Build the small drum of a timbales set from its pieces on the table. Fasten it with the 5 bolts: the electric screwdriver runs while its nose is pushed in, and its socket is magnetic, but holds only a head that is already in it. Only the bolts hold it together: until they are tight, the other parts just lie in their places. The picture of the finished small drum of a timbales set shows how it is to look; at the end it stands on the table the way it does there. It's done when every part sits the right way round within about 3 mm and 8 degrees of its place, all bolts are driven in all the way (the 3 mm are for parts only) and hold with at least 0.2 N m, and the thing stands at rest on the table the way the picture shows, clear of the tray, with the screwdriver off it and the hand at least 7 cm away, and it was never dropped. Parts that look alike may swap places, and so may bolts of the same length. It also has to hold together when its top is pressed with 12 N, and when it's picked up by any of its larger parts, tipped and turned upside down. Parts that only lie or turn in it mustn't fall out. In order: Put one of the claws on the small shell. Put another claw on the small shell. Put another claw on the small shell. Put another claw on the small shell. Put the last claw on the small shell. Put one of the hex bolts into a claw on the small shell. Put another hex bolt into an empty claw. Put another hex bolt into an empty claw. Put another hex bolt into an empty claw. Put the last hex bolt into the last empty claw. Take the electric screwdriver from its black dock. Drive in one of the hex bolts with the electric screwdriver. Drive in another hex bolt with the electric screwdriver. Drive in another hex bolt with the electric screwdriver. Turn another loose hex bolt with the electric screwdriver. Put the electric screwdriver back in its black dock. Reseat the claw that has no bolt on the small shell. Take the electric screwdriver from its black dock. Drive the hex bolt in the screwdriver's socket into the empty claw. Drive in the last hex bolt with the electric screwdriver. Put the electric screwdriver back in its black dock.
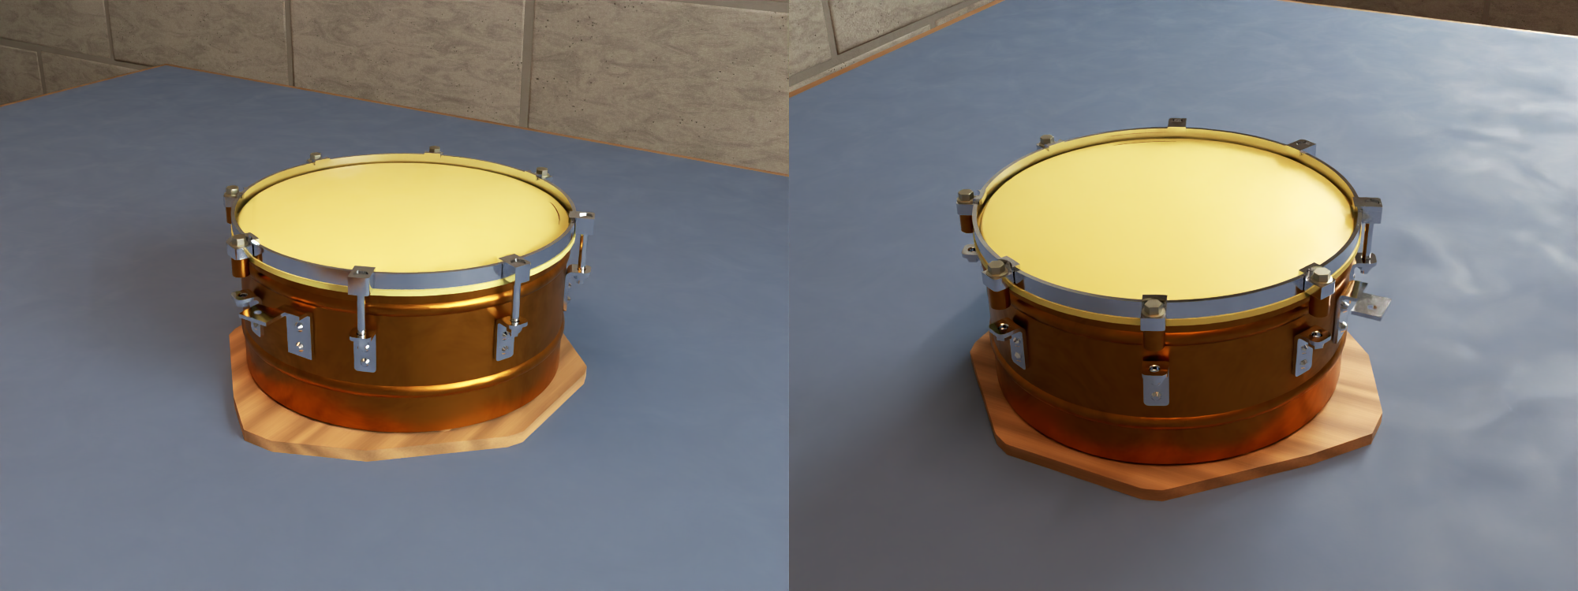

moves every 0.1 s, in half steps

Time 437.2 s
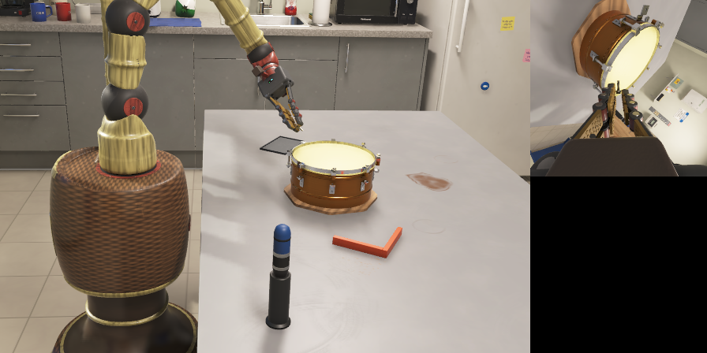C523 R526625656539552424574433492011e441512672

R497486429461462529500
R495492430461462529500
R493496429460462531500
R493496429460462531500
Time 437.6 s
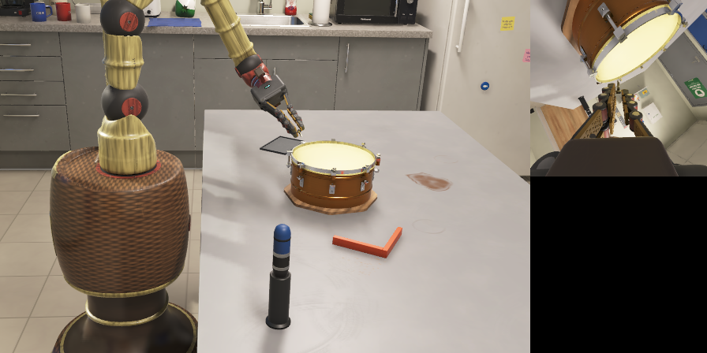C523 R525623642550540423584455531011e439511667

R496496428460464531500
R495502430460464531500
R497508431458466530500
R497516438465470525500
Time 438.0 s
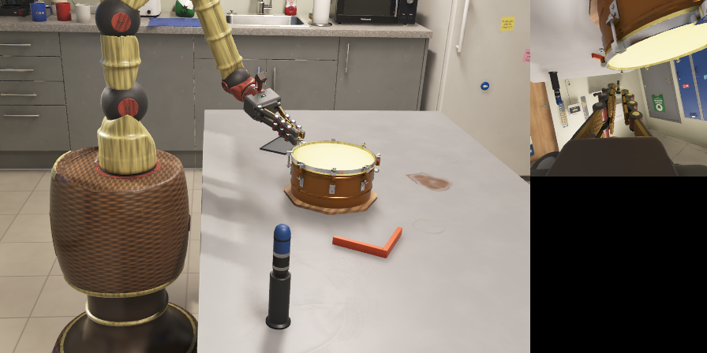C523 R525624627562530428578488562011e438511661

R498524450472478520500
R498528468483486512500
R497530483e530522497
R497520492
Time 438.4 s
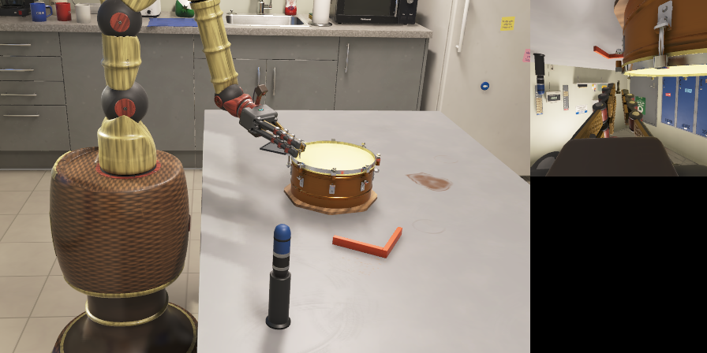C523 R525630619568527431570504571011e444514659

R497506496
hold
hold
hold
hold
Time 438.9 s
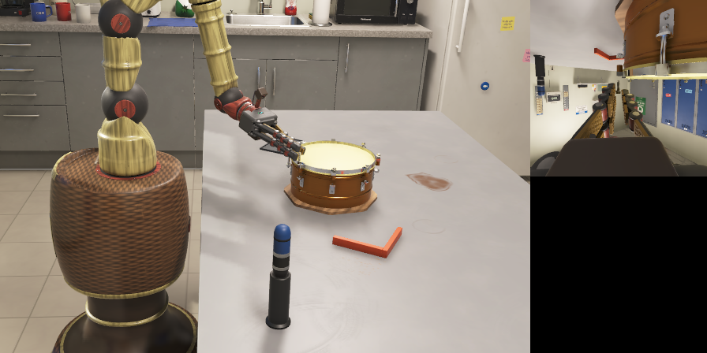C523 R525631619568527431570504571011e445515659

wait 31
R501500498
R504506497503502499500
R504508496504502497500
R502504496
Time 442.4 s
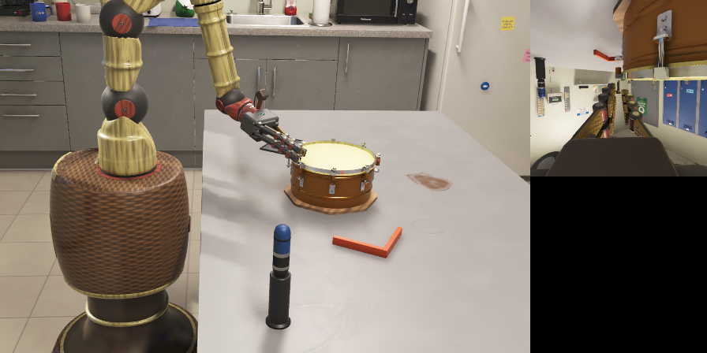C523 R526633619567527431571503570011e447516659

hold
hold
hold
hold
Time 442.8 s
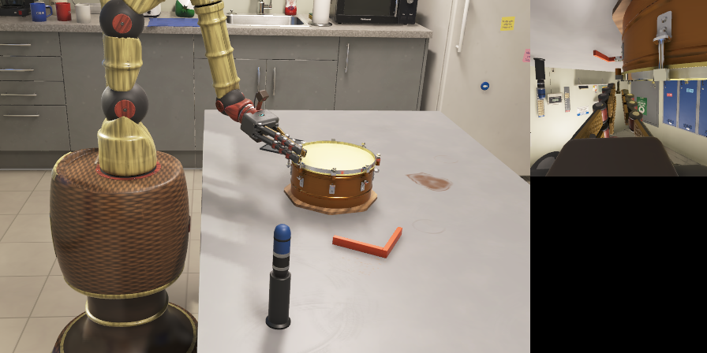C523 R526633619567527431571502570011e447516659

R498500499
R496502498
R496504498
R497504496
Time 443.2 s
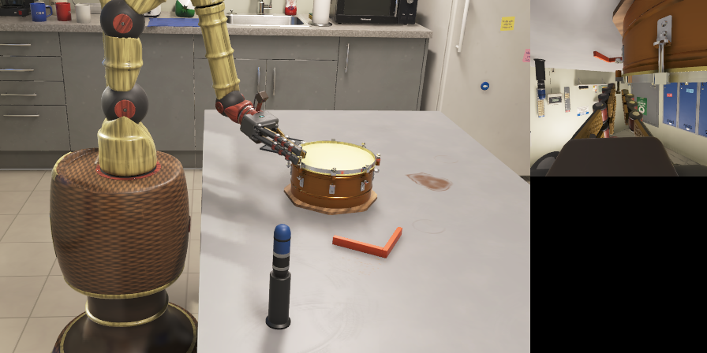C523 R526634619567527431571502570011e448517659

R499504497
R499504497
R499506497
R499506497
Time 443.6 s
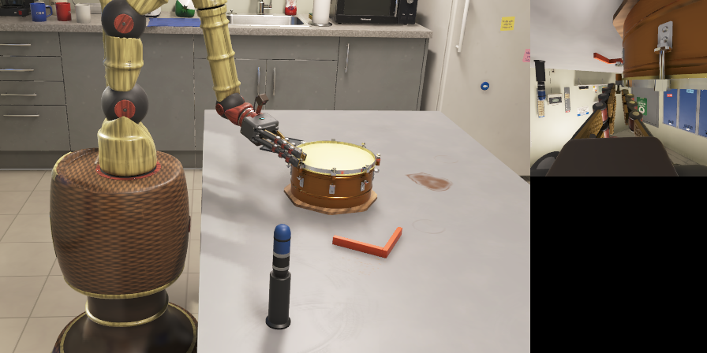C523 R526636618567527431571502570011e450518659

R501508498
R501508498
hold
R496498498
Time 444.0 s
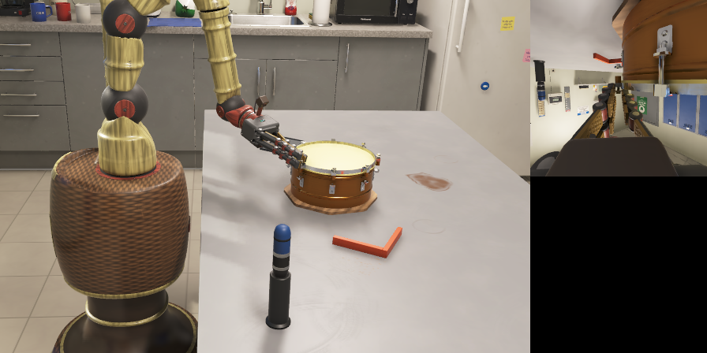C523 R527636618567526431571502570011e452519660

hold
hold
hold
hold
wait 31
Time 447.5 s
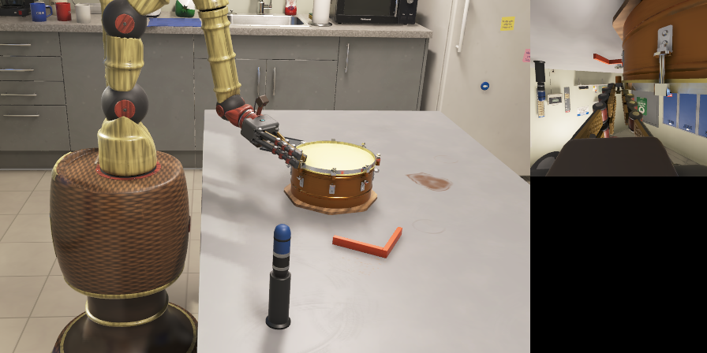C523 R526636618567527431571502570011e451519660

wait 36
R498496499
R496496498500500500515
R496496498500500500514
R498496499
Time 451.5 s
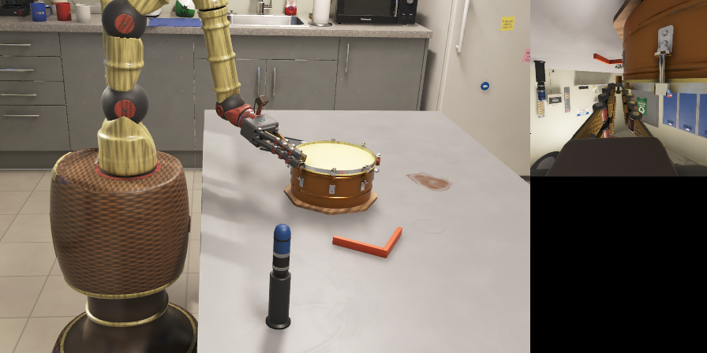C523 R526636618567527431571503570011e451518660

hold
hold
hold
hold
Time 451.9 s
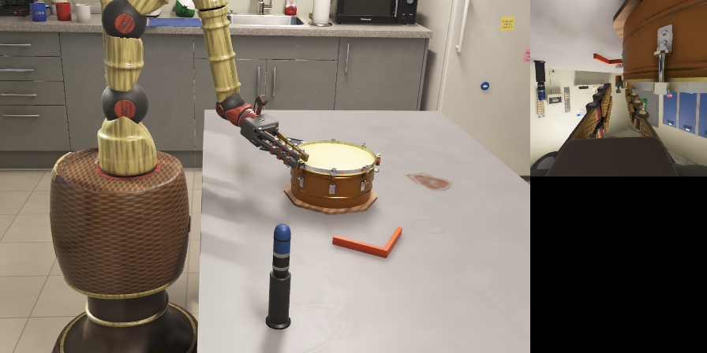C523 R526636619567527431571503570025e451518660

hold
R498496499500500500535
R489482508
R479466514501502498500
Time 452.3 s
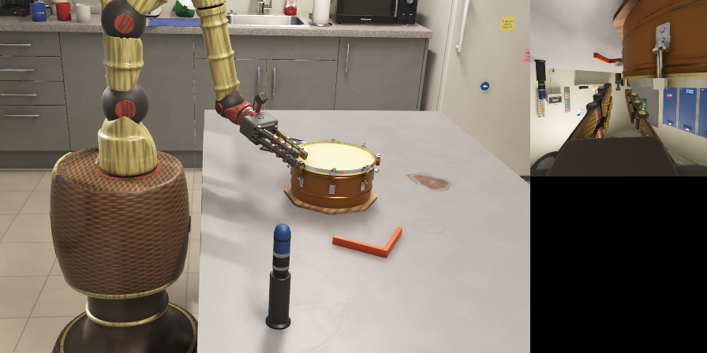C523 R525634620567527431571503570026e449517660

R472454506503514495500
R471452492505530489500
R479458467507544486500
R485468441509556482500
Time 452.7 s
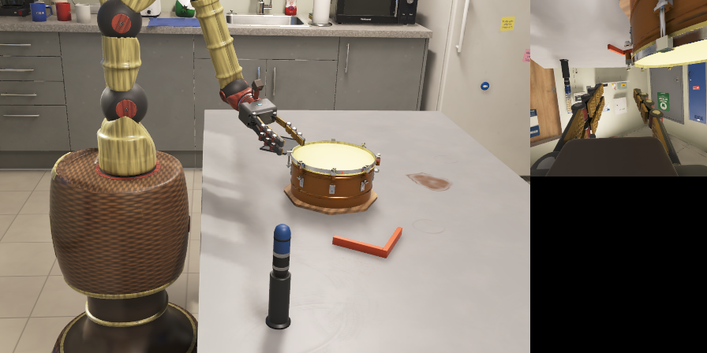C523 R520625616551526418586493551060e442513661

R488470427510560480500
R487472424510558480500
R483472422510556480500
R482474419510556480500
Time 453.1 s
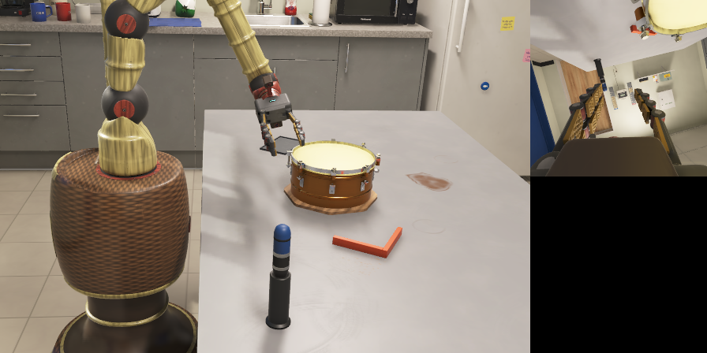C523 R517620600517528406597477510060e448514657

R488476418512556481500
R490476417512554481500
R489478416512552481500
R487478415513550482500
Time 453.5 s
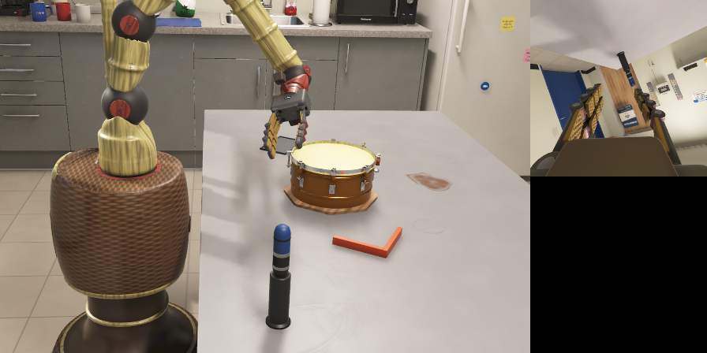C523 R515615583484537409589466470060e454515650

R486478417514550480500
R488480418514548480500
R489482420513546478500
R490484421513546478500
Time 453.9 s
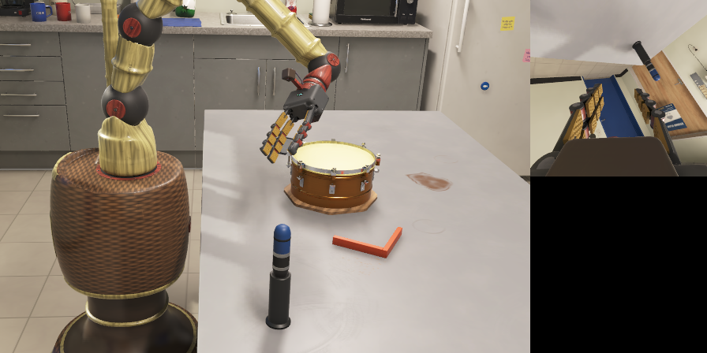C523 R513612565460552424566459437060e458517639

R489484423515544479500
R492484422516542477500
R493482420515542474500
R492482418515540474500
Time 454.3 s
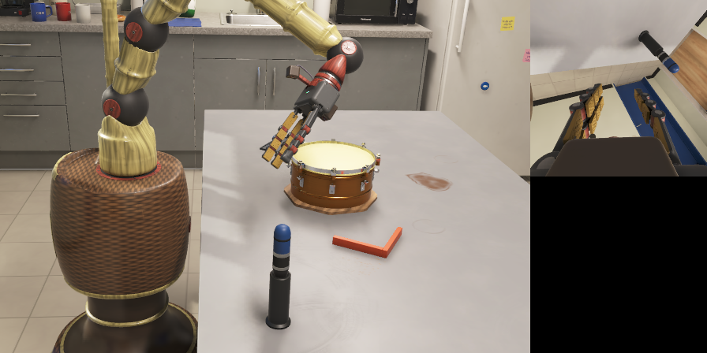C523 R512609547449568447534460415060e461520627

R492482418515538474500
R495484417514538471500
R494488414514536471500
R493490411513534469500
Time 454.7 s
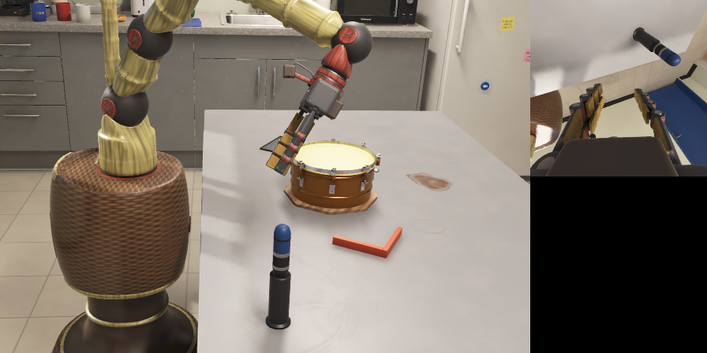C523 R511607528453584471500468405060e463525611

R494492410512534468500
R495492412513532466500
R497496413511530465500
R497496413509528464500
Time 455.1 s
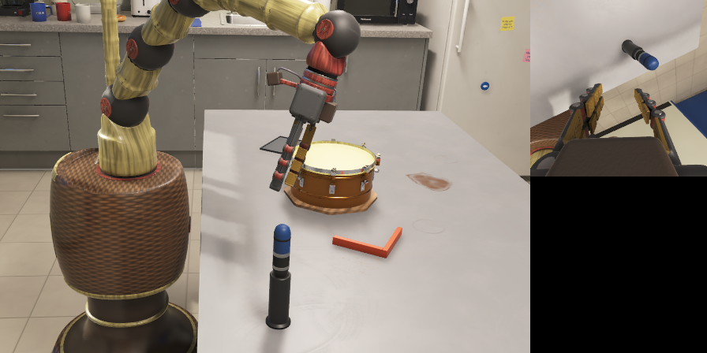C523 R511606508471595490470481406060e461532595

R497500413510526462500
R497504418508526462500
R496512428505522467500
R499514444503516472500
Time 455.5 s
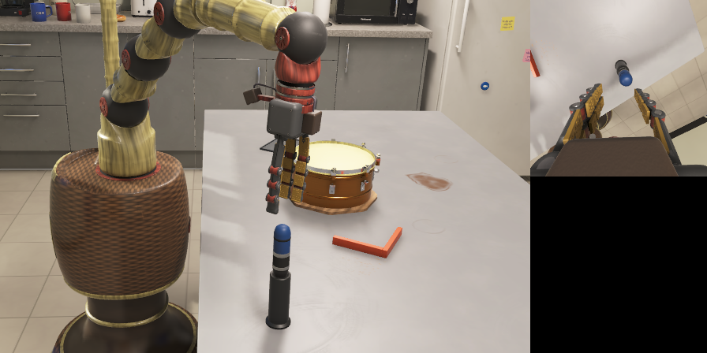C523 R511608491496600500451497413060e457541580

R499516466500508482500
R499518484
R499510497
R499502502
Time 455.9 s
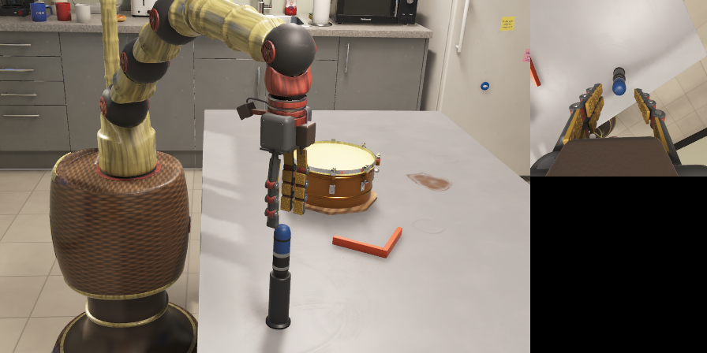C523 R511612487501600500449500414060e455544576

hold
hold
hold
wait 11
R497502501
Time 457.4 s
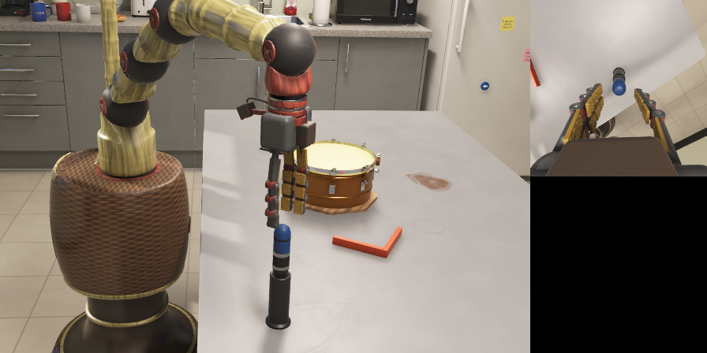C523 R511612487501600499449500414060e455544576

R496516500
R496538500500500500484
R499558502
R501570503
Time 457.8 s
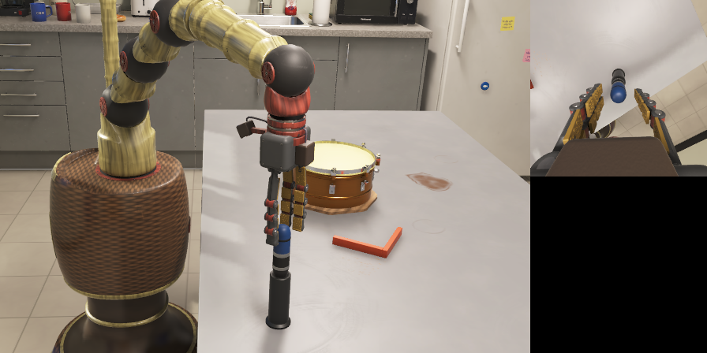C523 R511622487501600499449500414060e455545576

R498566504
R496552503
R494536504
R495522502
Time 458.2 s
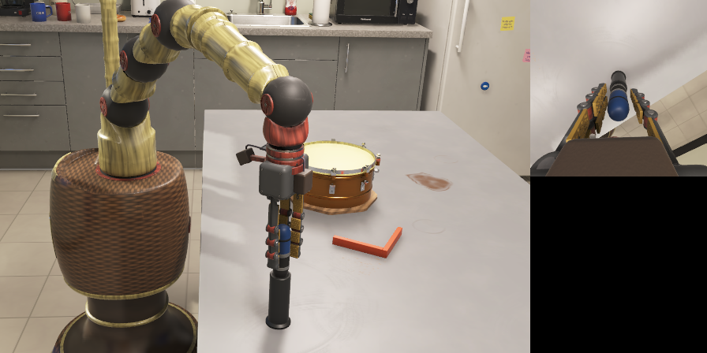C523 R511633487501600499449500414044e456547575

R496508503
hold
hold
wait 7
R496498503500500500460
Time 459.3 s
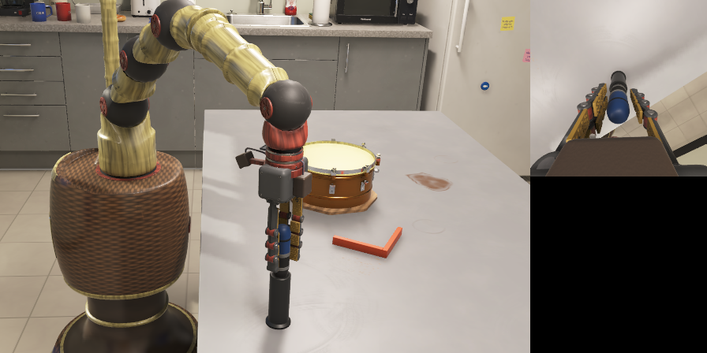C523 R511634487501600499449500414044e456547575

R496498503500500500460
R497496501500500500460
hold
R498496504500500500460
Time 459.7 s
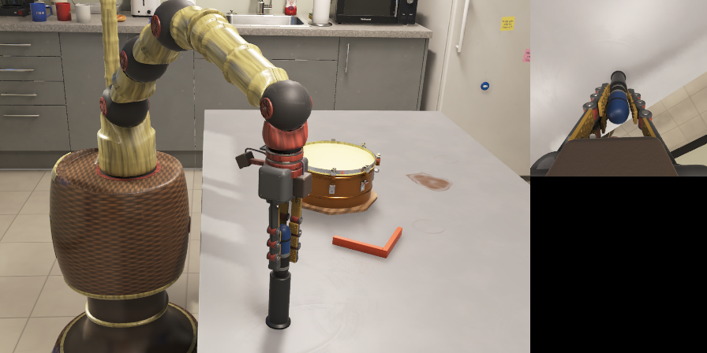C523 R511634487501600499449500414030e456547575

hold
hold
hold
hold
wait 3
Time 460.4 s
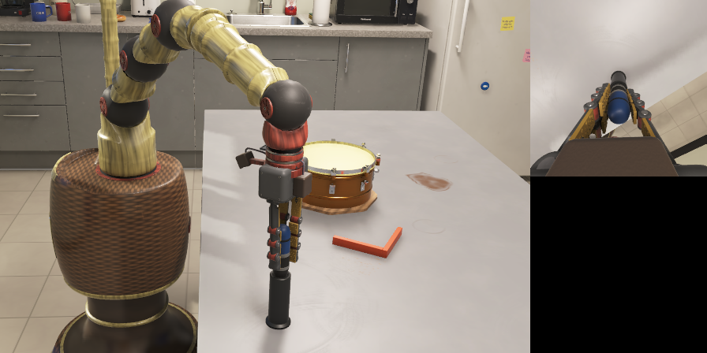C523 R511634487501600499449500414030e456547575

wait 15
R497486501
R497462501
R498430499
R499402497
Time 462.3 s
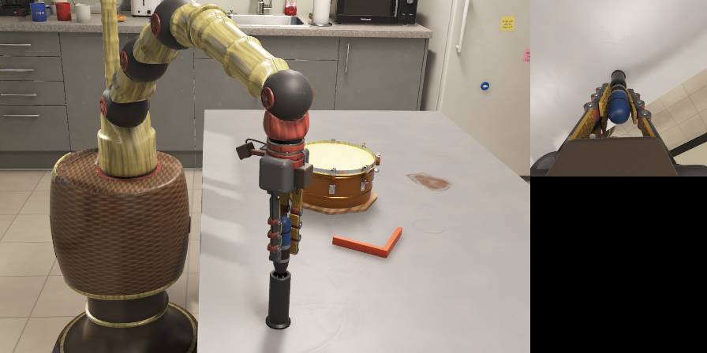C523 R511628486500600500449500414030e456546575

R500392500
R502390505
R504406529
R507432566
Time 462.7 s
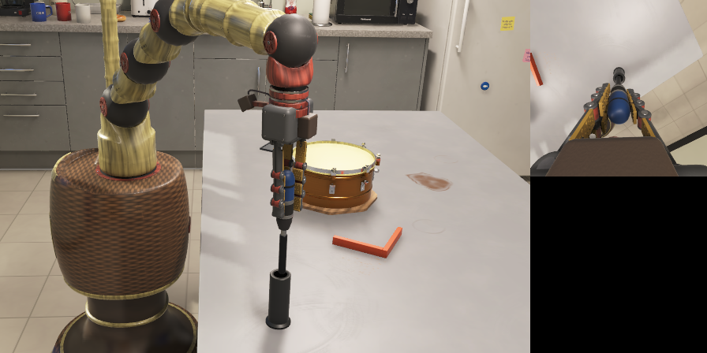C523 R511606488501600500449500414030e455543577

R511456599
R514466610
R515474608
R515478604
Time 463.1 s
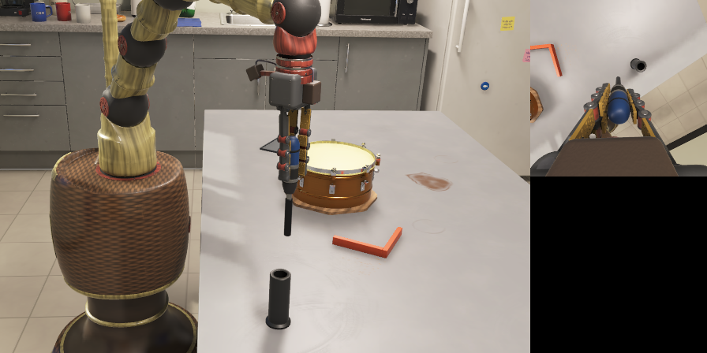C523 R515599510501600498449499414030e451527594

R514480606
R517480609
R515484613
R515484613
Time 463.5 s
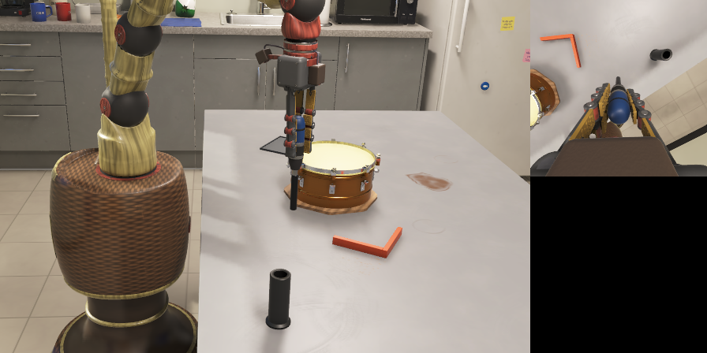C523 R518597534501600499449499414030e447517610

R513484612
R513486607
R511488606
R511490606
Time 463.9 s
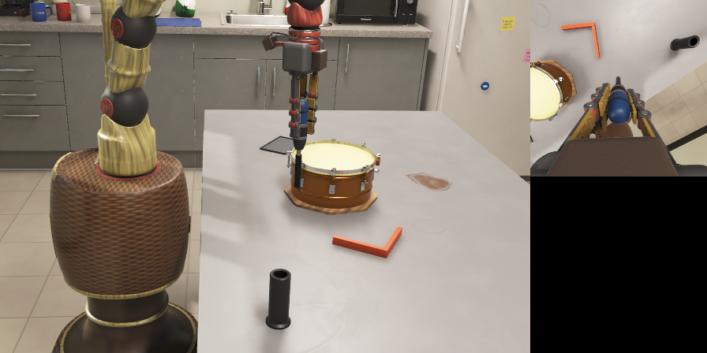C523 R521595557501600499449499414030e442511623

R513490607
R516494606
R517496605
R515496604
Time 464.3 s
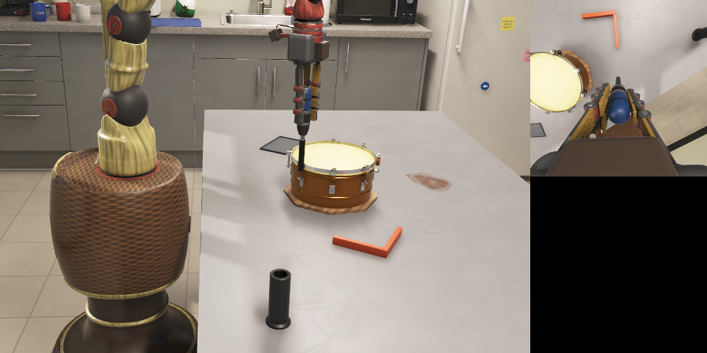C523 R525595580500600499449499414030e437508633

R515498604
R514500606
R514504601
R514506588
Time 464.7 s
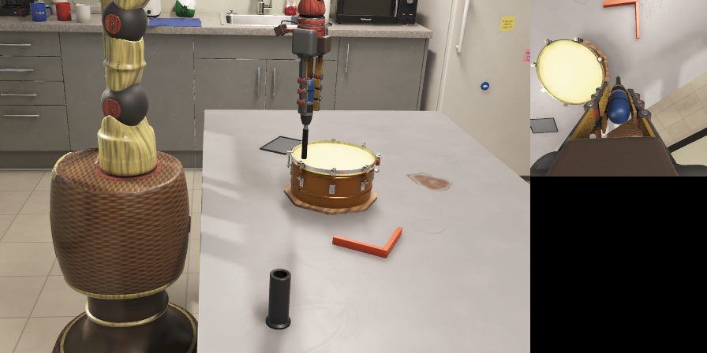C523 R528596603500600499449499414030e434506640

R511508568
R506510546
R500508527
R498504513
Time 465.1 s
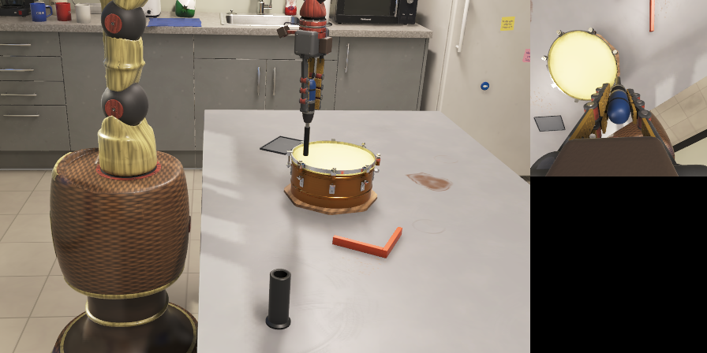C523 R530599614500600500449500414030e433506643

hold
hold
hold
hold
hold
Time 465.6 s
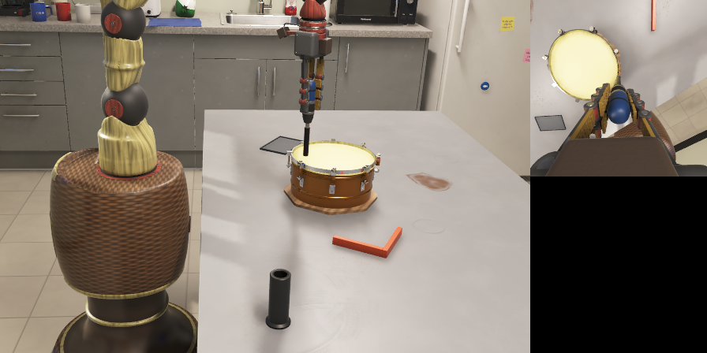C523 R530599614500600500449500414030e433506643

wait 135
R496496500
R490506502498502499500
R486514506
R485514508
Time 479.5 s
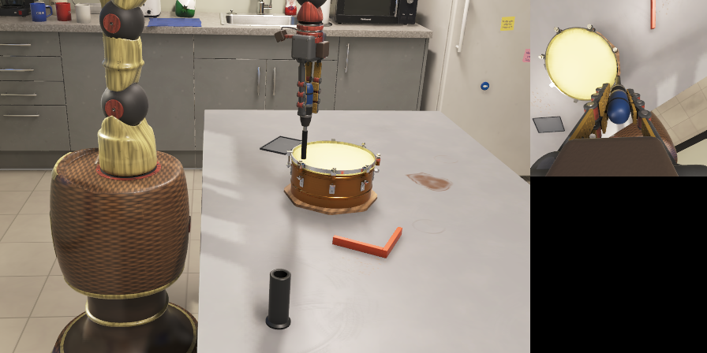C523 R528602615501600499448500414030e432506643

R487508507
R493502505
hold
hold
hold
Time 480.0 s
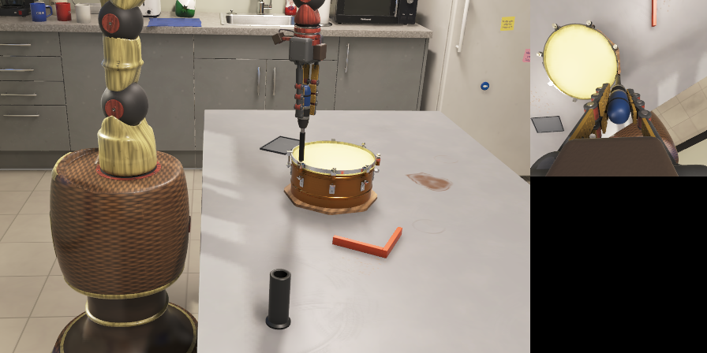C523 R527603616501600499448500414030e431506644

hold
R496500498
R496508498
R496514500
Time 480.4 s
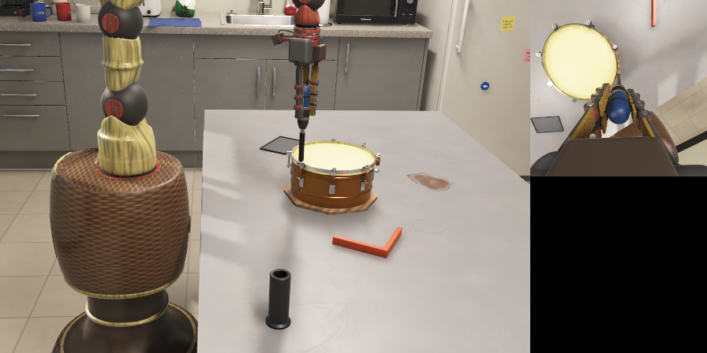C523 R527604615501600499448500414030e431506644

R497510501499500502500
hold
hold
hold
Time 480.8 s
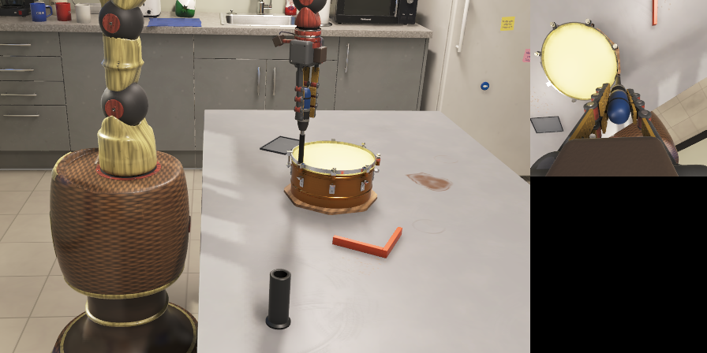C523 R527604616500600500448500414030e432506643

R496502498
hold
R496504498
hold
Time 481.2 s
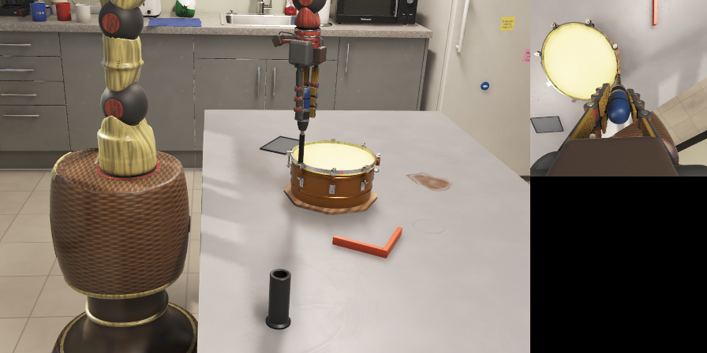C523 R527605616500600500448500414030e432506643

hold
hold
hold
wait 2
R498504499
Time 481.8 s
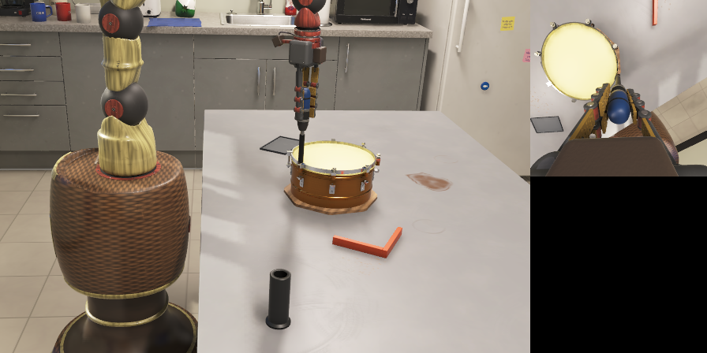C523 R527605616500600500448500414030e432506643

hold
R496506498
hold
hold
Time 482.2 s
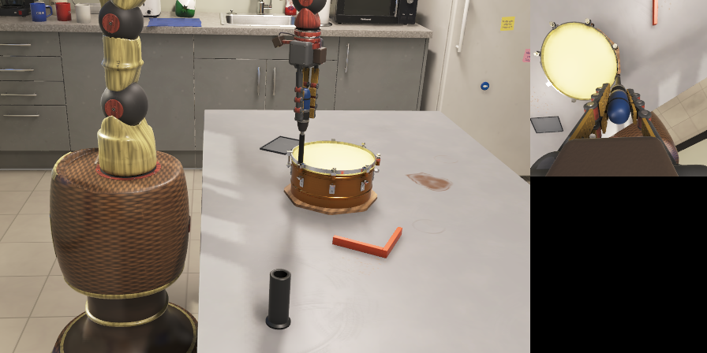C523 R527605616500600500448500414030e432506643

hold
hold
hold
R498506499
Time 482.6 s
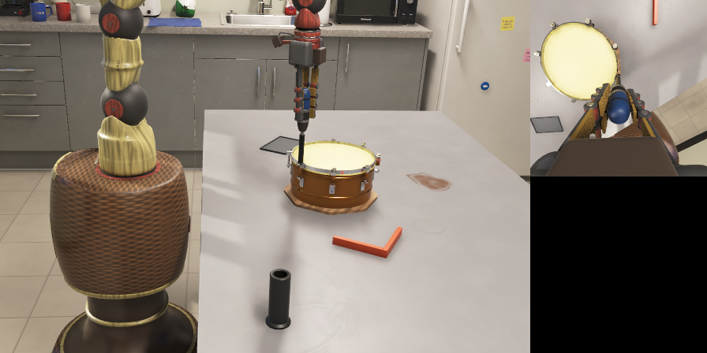C523 R527605616500600500448500414030e432506643

hold
hold
hold
hold
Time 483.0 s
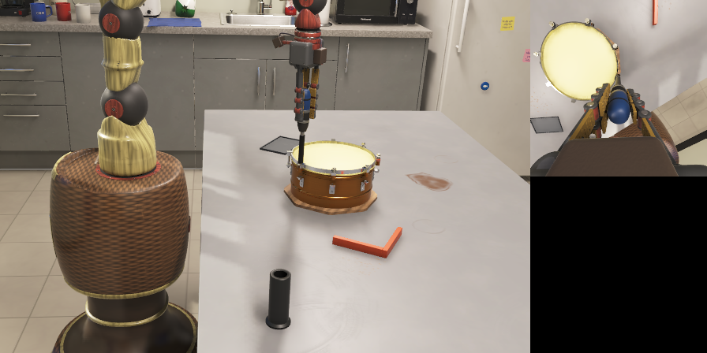C523 R527605616500600500448500414030e432506643

hold
R496502498
hold
R496504498
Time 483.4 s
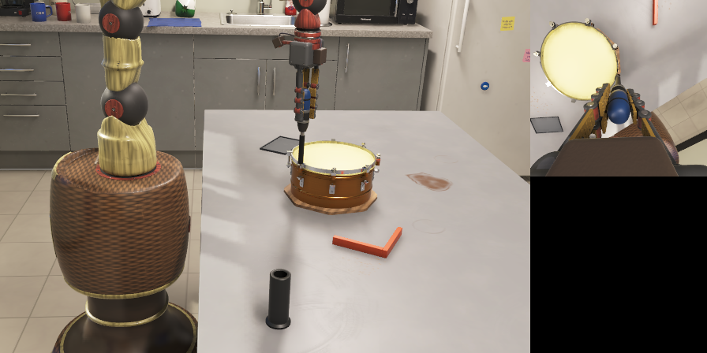C523 R527605616500600500448500414030e432506643

hold
R496504498
hold
R496506498
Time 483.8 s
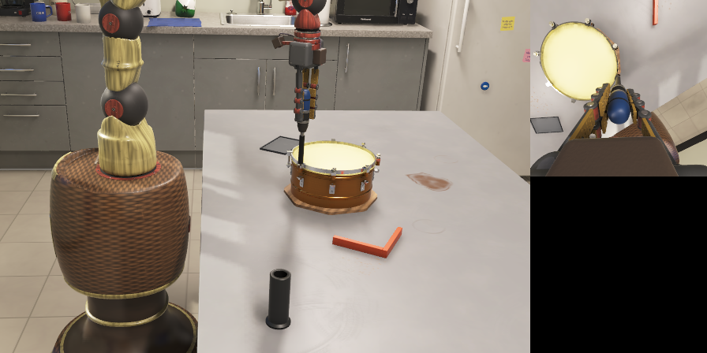C523 R527606616500600500448500414030e432506643

hold
hold
hold
hold
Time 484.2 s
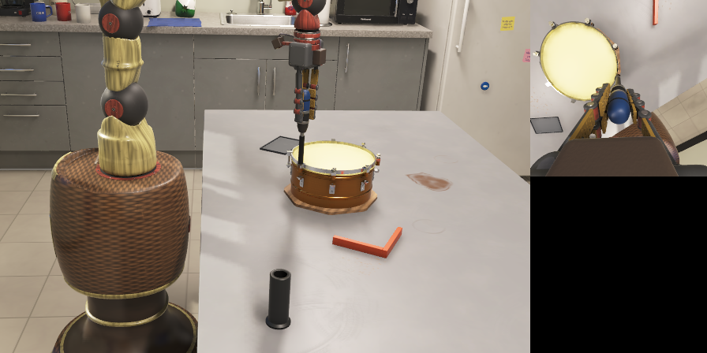C523 R527606616500600500448500414030e432506643

hold
R498504499
hold
hold
